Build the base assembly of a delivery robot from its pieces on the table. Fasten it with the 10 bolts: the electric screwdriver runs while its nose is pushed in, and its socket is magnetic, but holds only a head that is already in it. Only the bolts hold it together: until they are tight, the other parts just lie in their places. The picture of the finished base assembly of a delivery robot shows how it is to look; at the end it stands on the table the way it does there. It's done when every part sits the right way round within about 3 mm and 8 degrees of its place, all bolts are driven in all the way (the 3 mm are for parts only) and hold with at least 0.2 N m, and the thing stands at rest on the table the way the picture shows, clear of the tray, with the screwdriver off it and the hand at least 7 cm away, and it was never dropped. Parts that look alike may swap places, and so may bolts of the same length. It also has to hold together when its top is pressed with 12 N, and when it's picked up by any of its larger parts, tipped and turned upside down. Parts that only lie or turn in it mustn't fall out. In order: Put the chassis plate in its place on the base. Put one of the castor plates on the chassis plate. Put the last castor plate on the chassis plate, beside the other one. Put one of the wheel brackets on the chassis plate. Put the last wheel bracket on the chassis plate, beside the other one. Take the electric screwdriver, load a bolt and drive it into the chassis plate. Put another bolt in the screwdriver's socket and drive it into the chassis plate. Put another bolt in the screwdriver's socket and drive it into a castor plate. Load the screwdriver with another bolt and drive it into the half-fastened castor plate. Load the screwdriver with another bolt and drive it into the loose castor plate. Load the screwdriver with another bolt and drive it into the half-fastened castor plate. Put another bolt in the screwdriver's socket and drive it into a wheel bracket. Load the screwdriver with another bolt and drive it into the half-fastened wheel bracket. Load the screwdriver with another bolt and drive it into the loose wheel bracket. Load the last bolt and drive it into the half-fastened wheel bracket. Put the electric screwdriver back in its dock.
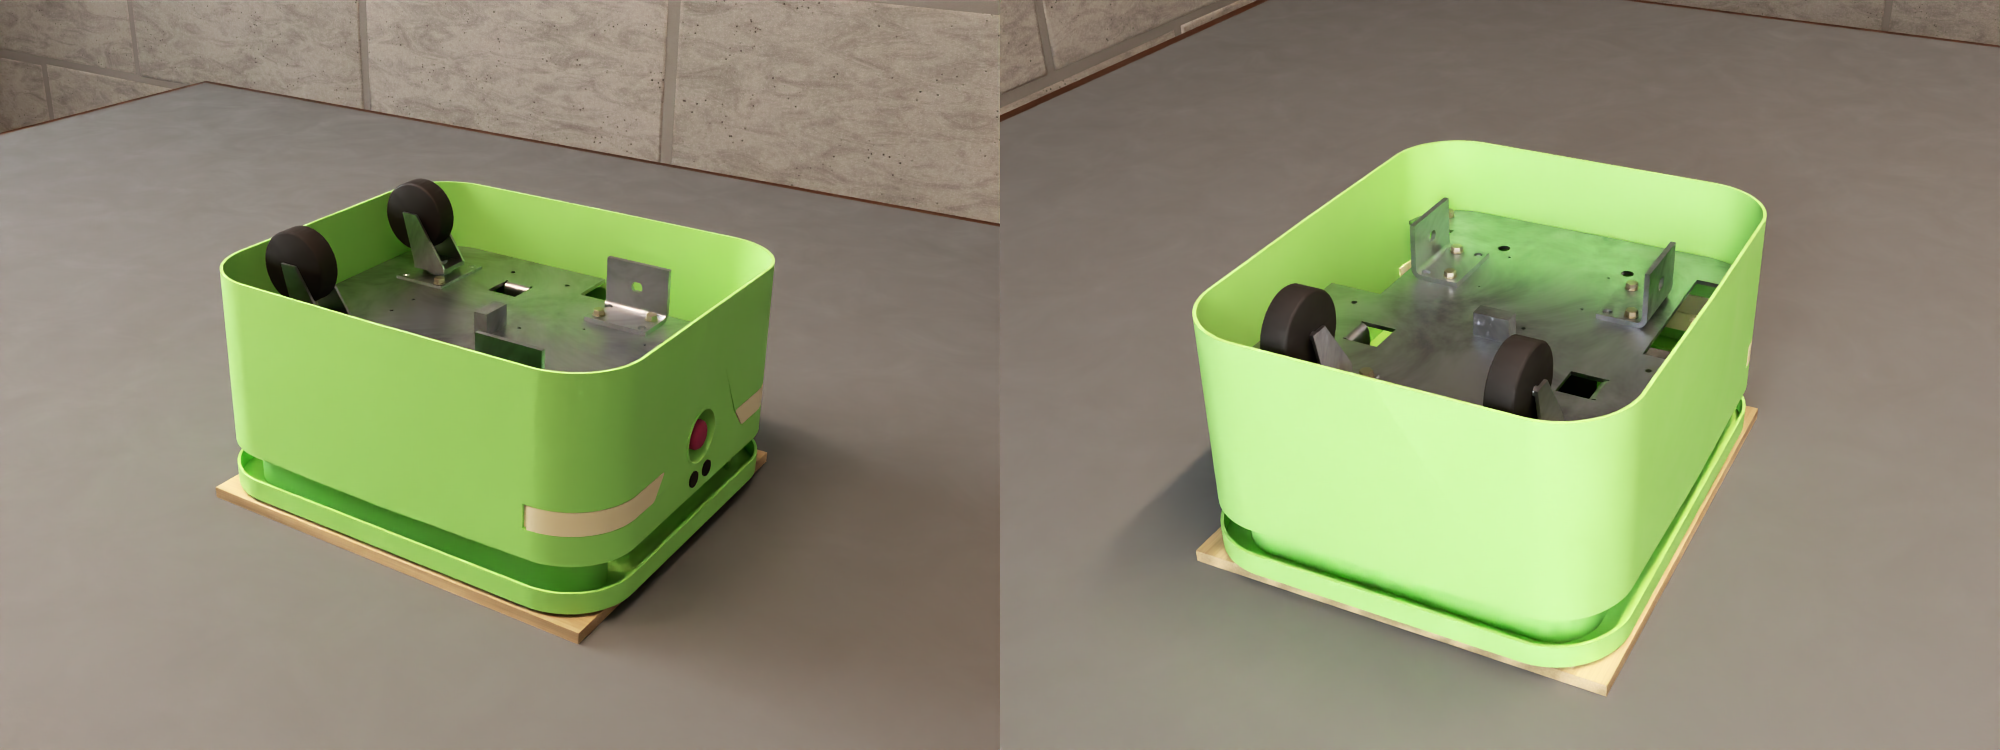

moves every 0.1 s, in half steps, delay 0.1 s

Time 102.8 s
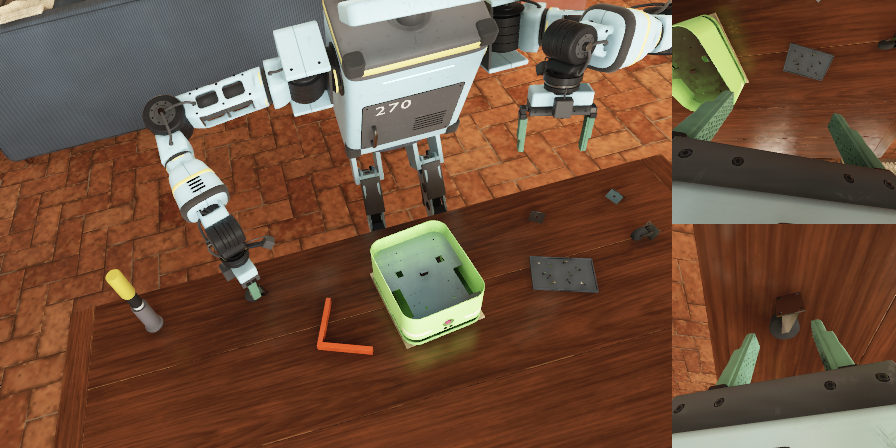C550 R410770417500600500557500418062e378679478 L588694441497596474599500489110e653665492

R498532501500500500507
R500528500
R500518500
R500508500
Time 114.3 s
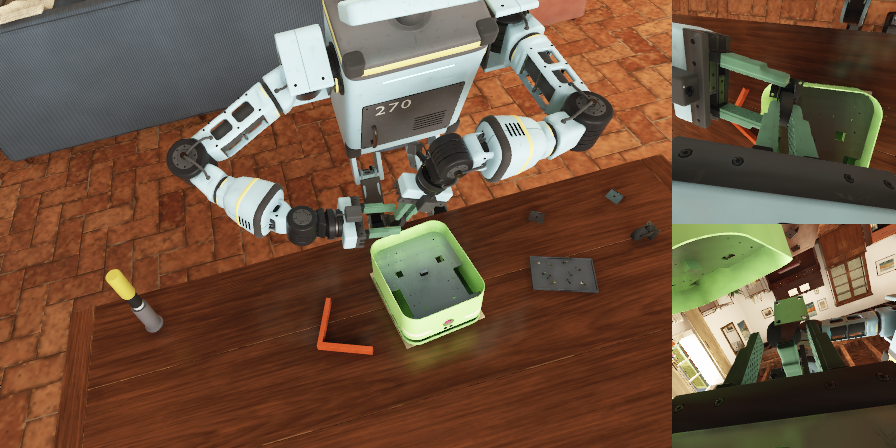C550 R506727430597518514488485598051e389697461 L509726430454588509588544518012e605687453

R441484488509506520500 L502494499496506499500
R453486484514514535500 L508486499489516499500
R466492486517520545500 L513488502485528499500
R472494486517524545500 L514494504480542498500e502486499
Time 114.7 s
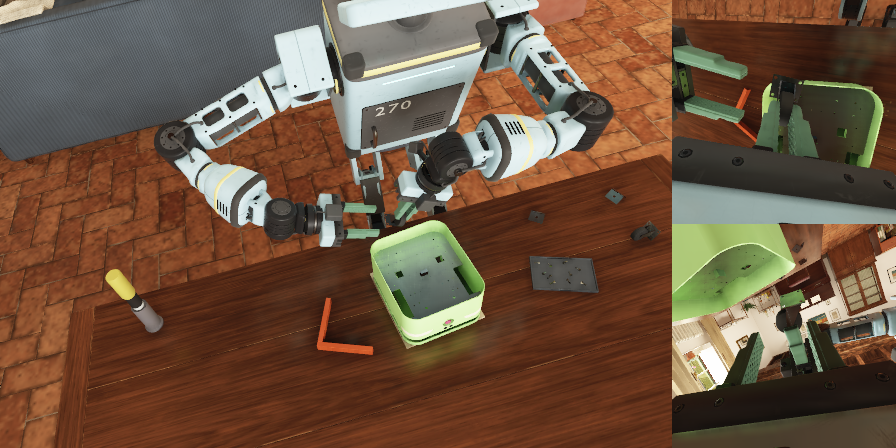C550 R494724427594533510497478598051e383688467 L509725430455589508589544512012e605687453

R474494485519526544500 L513500502476550497500
R474492483517528545500 L511502503473552496500
R475490483515530546500 L509504503475554494500
R475490483515534546500 L509502503475558494500
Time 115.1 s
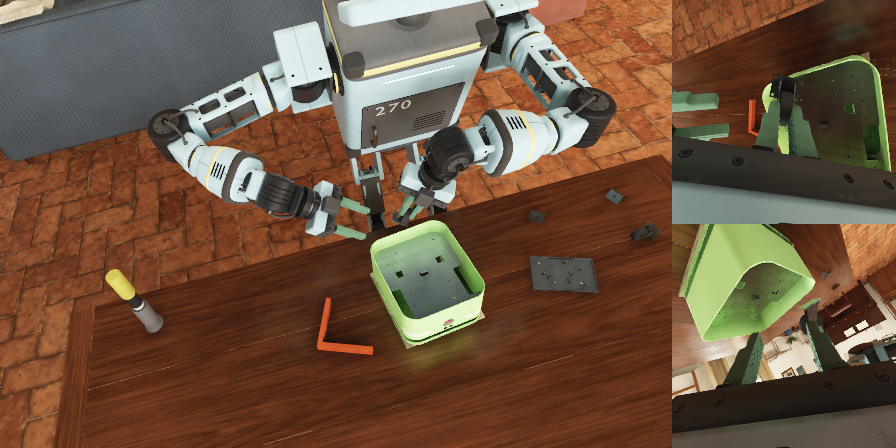C550 R488723423578563499525470592051e382682468 L512724431460591508587541473012e606685453

R475490483513538546500 L511502503475560495500
R473486481509540546500 L511502503477560495500e497488499
R472482480506540544500 L511502503477560495500
R470480480504540543500 L511502503479562494500
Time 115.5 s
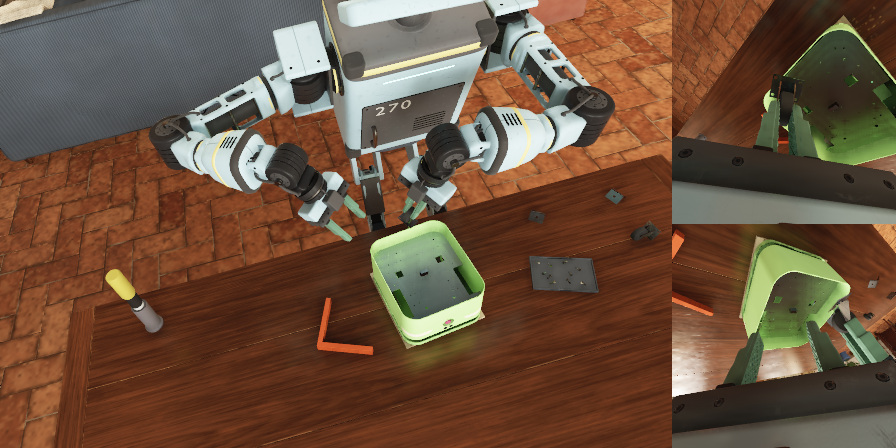C550 R483720419550586488558478578051e386682460 L514725431467594507566528431012e604683452

R471480482502538539500 L509502503479562494500
R474480485501530529500 L509500503481562494500
R480484490501520521500 L509502503483562493500e493486498
R490492495 L509502501483562493500
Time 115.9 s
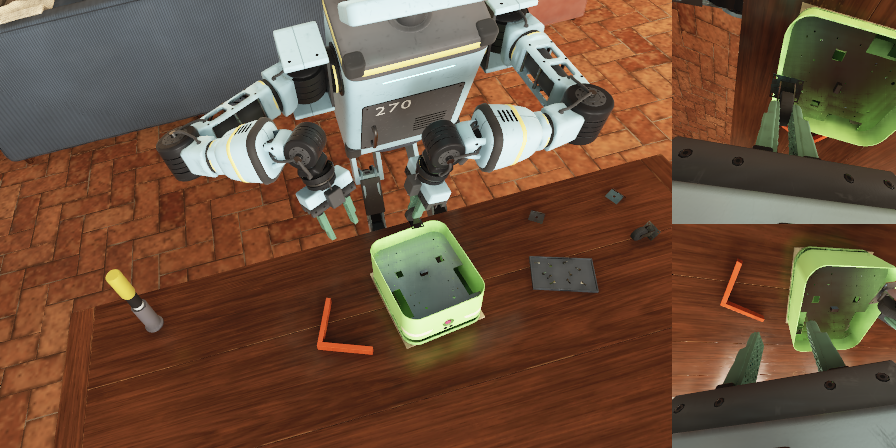C550 R476715415519596479581497559051e394681450 L517725432475597506527513405012e603682452

R497498499501502504500 L509502501483562493500
L509502503485562492500
R500500500500500500500 L509502503487564492500
L509502503489564491500
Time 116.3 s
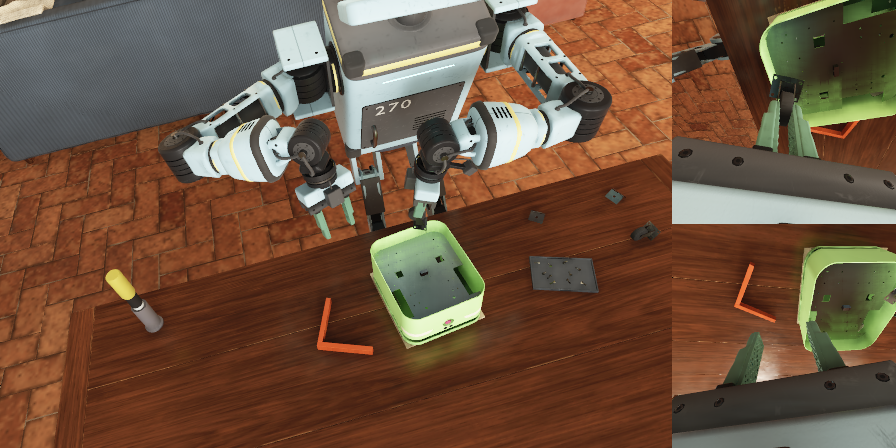C550 R475714414514597478583501555051e395680448 L519726433483598504480500402012e602679452

L509504503491564492500
L509504503491564492500e495488497
L511506503492564490500
L511506503492564490500
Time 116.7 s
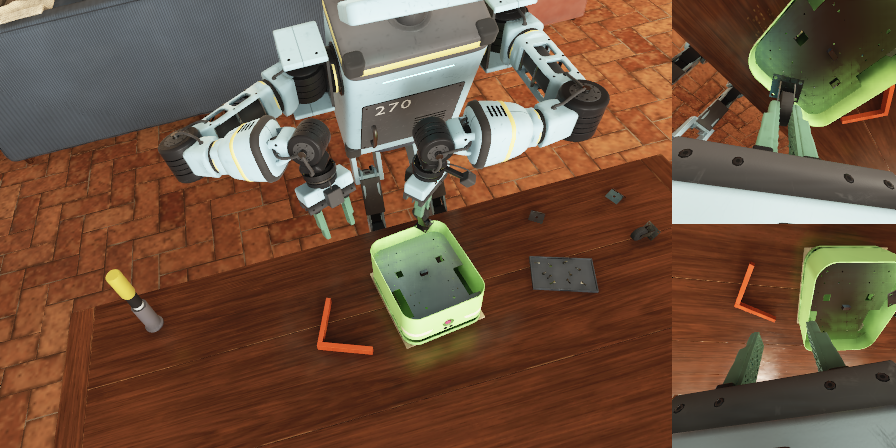C550 R475714414514597478583501555051e395680448 L521727433491600503436496423012e600678451

R500500500 L511510503495560491500
L515528506498550492500
L515544506498538494500
L509558503499520498500
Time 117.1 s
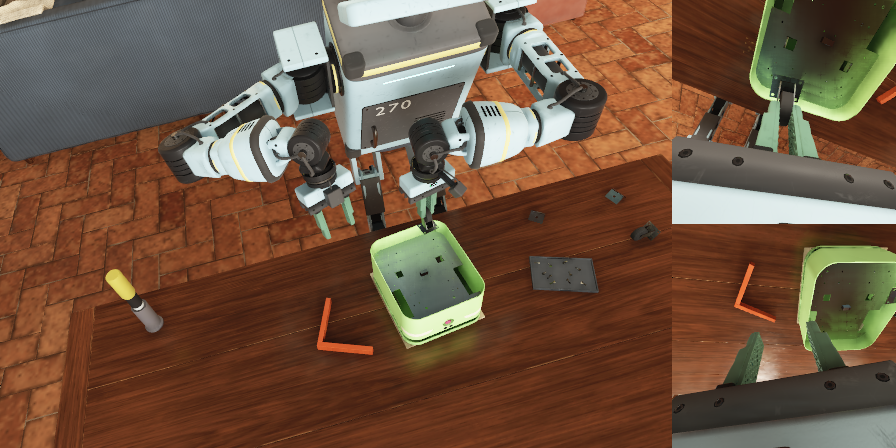C550 R475714414514597478583501555051e395680448 L523730434499600501409499458012e599678451

L505562503e503528503
L500554500
L499536498
L498520501
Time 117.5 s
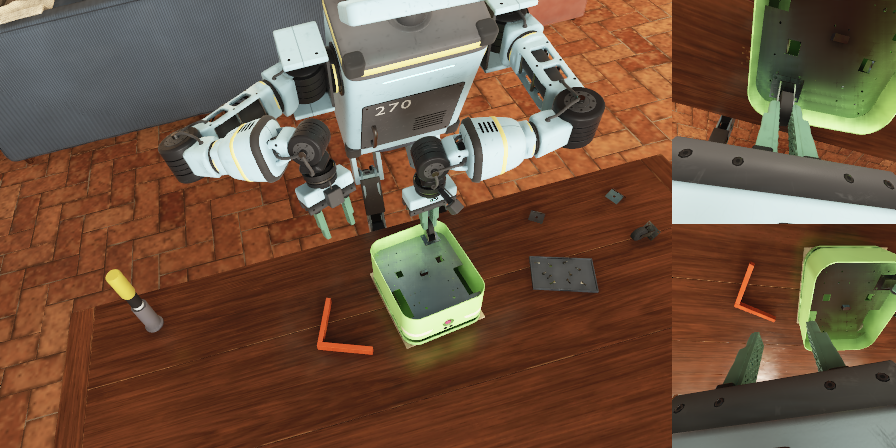C550 R475714414514597478583501555051e395680448 L525743435500600501406500467012e600684451

hold
hold
hold
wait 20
L500504500497500499500
